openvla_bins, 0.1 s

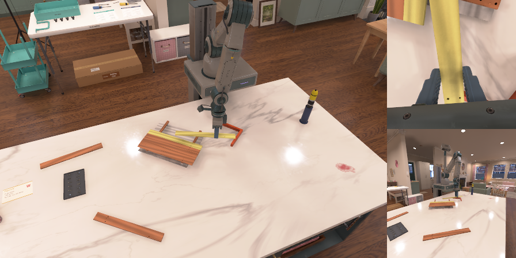R 117 23 1336, -1 78 63, 9 -62 78, 31. Base. Camera 1047, -1 -71 -70

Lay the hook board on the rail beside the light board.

110 126 129 127 135 135 62 128 128 128
